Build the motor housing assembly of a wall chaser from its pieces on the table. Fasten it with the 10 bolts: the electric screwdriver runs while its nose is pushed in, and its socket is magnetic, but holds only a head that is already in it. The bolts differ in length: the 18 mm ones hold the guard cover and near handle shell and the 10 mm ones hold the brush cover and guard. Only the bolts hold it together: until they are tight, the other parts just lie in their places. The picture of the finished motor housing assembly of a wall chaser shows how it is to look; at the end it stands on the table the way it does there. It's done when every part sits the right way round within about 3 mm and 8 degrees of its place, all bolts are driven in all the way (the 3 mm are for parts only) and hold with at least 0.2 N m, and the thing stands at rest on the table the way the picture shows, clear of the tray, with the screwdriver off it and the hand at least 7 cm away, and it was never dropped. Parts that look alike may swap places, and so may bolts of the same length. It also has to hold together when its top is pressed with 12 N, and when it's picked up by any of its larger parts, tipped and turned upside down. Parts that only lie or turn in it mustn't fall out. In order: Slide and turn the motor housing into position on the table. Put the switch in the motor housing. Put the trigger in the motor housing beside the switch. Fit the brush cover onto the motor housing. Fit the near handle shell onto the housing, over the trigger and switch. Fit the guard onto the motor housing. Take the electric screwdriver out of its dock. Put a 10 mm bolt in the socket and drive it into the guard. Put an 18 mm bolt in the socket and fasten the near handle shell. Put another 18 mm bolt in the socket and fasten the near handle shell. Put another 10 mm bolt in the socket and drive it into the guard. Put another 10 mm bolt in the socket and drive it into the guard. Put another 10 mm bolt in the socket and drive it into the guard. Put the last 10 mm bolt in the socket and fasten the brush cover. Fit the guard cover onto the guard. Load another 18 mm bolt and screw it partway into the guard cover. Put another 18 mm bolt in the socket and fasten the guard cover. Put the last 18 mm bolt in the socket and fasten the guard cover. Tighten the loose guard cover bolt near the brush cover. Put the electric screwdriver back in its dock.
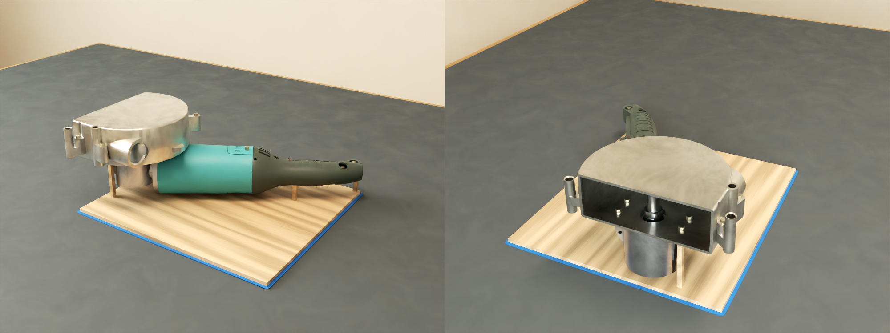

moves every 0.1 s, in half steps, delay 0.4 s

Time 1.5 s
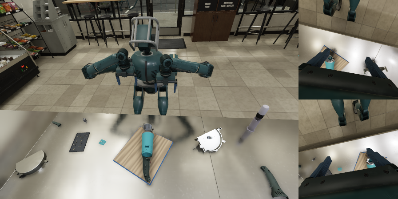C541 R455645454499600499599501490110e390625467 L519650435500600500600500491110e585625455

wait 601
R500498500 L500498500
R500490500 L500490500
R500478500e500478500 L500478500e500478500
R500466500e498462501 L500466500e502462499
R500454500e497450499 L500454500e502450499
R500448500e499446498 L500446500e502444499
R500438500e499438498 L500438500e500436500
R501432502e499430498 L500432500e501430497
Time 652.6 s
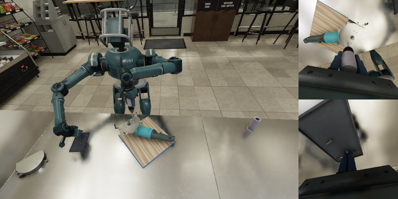C541 R366713400507590542401500515002e339643444 L463654411500600500421500561038e532606440

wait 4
L500498500
L500500500
L501502502
R500494500 L501506502
R500486500 L501508502
R503472501 L501512502
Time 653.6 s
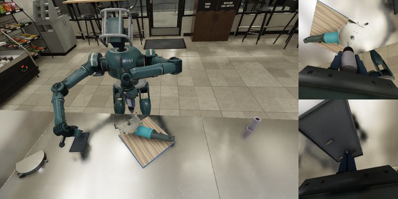C541 R366713400506590542401500515002e339643444 L463654411500600500421500561038e532606440

R507462501497496495500 L500516500
R512450503496486486500 L500514500
R520446506494476477500 L500512500
R530446508490468465500
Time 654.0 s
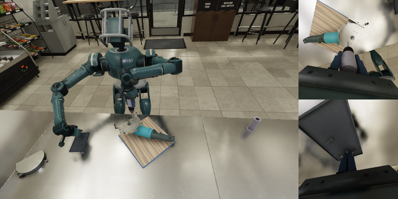C541 R367711400506591542401500515002e339642445 L463655411500600499421500561038e533607440

R540448510486460456500
R549454511482456451500
R556460512477454451500 L500512500
R561468514474454453500
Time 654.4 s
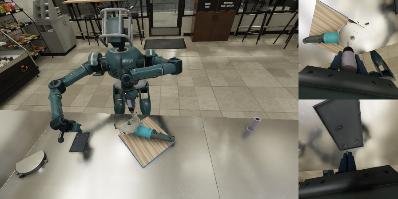C541 R370701401513591539401513502002e336639447 L463656411500600499421500561038e533607440

R564474515472454453500
R566478518468456455500
R564484519467458456500
R564486519462458456500
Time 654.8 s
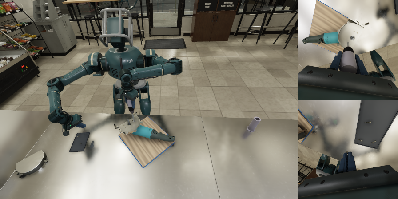C541 R380691403532589534416543468002e331638451 L463656411500600499421500561038e533607440

R566490518458458457500
R568492519455460459500
R568494519454464462500 L500512500
R566496520452466463500
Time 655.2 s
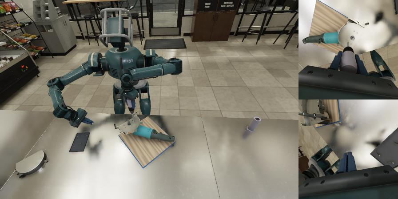C541 R394687407550582527448553433002e327641456 L463656411500600499421500561038e533607440

R564496519451468465500
R560498516453470469500e496520511
R552498512460476474500
R535498508472484482500 L500512500
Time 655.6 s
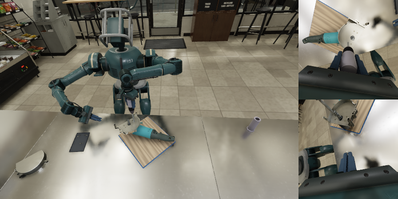C541 R408686411566573518485536408002e325646460 L463656411500600499421500561038e533607440

R520498506482490489500
R510498502
hold
hold
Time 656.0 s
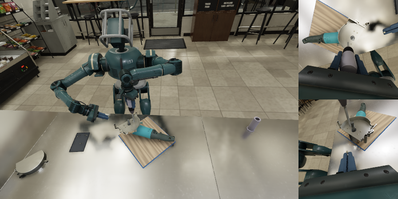C541 R420685414578562511509506401002e324651462 L463656411500600499421500561038e532608440

hold
hold
hold
hold
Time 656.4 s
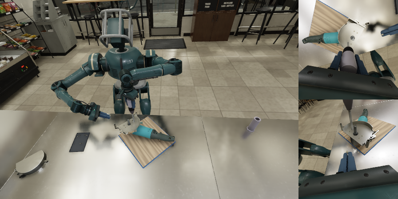C541 R422685415580560509512500401002e325652463 L463656411500600499421500561038e532608440

L502510499
hold
L500510500
hold
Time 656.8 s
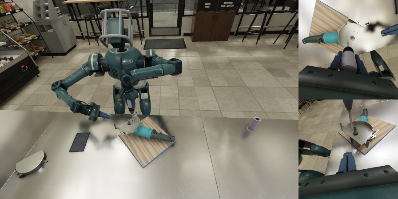C541 R422685415580560510512500401002e325652463 L463657411500600499421500561038e532608440

L500510500
hold
hold
L500510500
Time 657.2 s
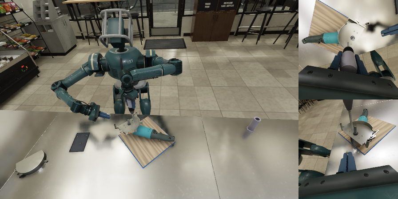C541 R422685415580560510512500401002e325652462 L463657411500600499421500561038e533608440

hold
hold
hold
hold
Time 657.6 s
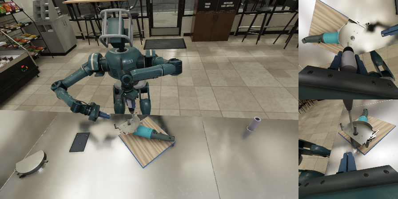C541 R422685415580560510512500401002e325652462 L463657411500600499421500561038e533608440

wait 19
L500504500
L500496500
L500484500
L500472500
L500454500
L498448501e494472507
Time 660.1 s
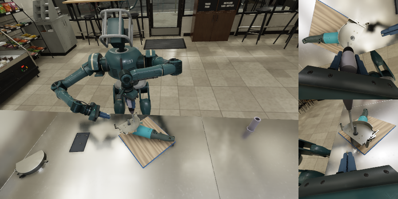C541 R422685415580560510512500401002e325652462 L463656411500600499421500561038e532608440

L499458498
L500470500
R500502500 L500484500
hold
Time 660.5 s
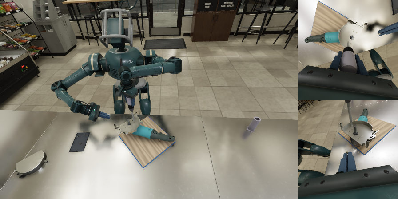C541 R422685415580560510512500401002e325652462 L463650411500600500421500561038e532606441

hold
hold
hold
hold
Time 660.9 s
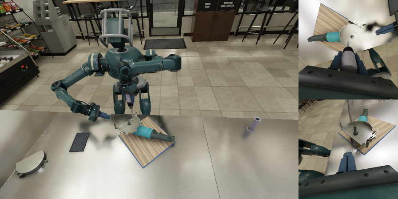C541 R422685415580560510512500401002e325652463 L463645411500600500421500561038e531602442

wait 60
L498494501
L498490501
L492478502
L484468503500498500500
L468458506500496500500
L451456507500494500500
L431456508500492500500
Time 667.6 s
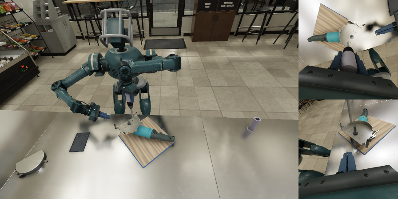C541 R422685415580560510512500401002e325652463 L463644411500600500421500561038e531602442

L417462507500492500500
L409472509498492501500
L408486511498492501500
L415498511500492500500
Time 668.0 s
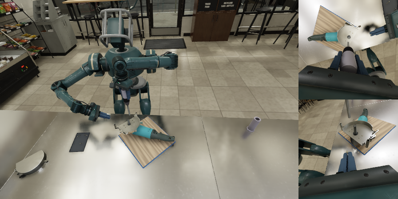C541 R422685415579560510512500401002e325652463 L457637412500600500420500559038e524598441

L424508511500492500500
L438518509
L456526505498498501500
L473528504
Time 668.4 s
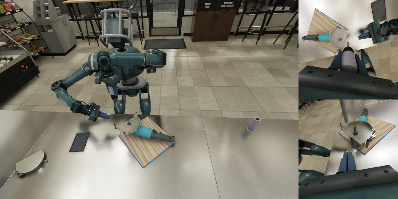C541 R422685415579560510512500401002e325652462 L438631414500600500416500554038e507594439

L486528504
L495522503
L500512500
R500498500 L500504500
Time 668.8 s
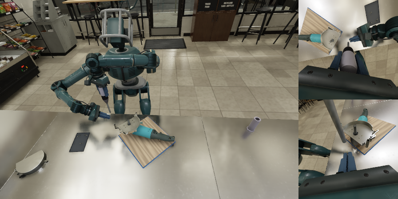C541 R422685415580560510512500401002e325652463 L425635415500600500414500551038e494595439

hold
hold
hold
hold
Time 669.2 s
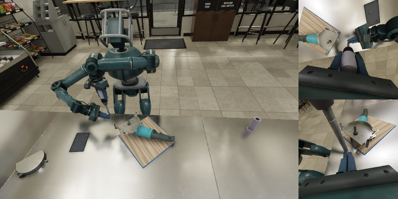C541 R422685415580560510512500401002e325652463 L423640416500600500414500551038e494597438

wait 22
L503500501
hold
L502502499
L500502500
L500504500
L500504500
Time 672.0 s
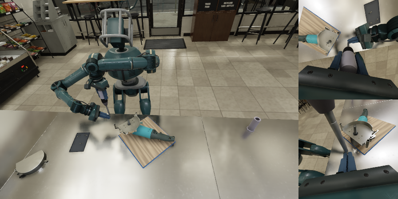C541 R422685415580560510512500401002e325652462 L423640416500600500414500551038e494597438

hold
L500502500
hold
L501500502
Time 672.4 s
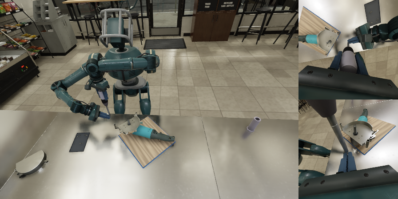C541 R422685415580560510512500401002e325652462 L423641416500600500414500551038e494597438

hold
hold
L500498500
hold
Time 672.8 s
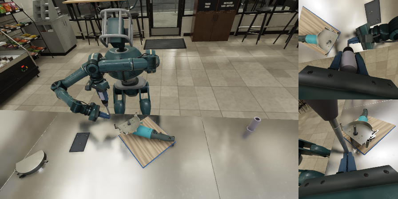C541 R422685415580560510512500401002e325652462 L423642416500600500414500551038e494598437

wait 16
R500502500499500498514
R500502500499500498510
R498500501500500500500
hold
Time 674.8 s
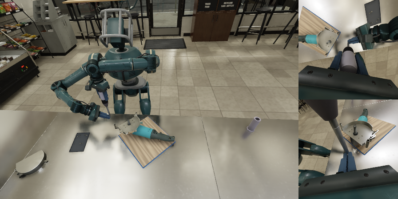C541 R422685415579560510512500401002e325652462 L423642416500600499414500551038e494598437

R498498501
R494494501
R484488499 L500496500
R472480497 L500492500
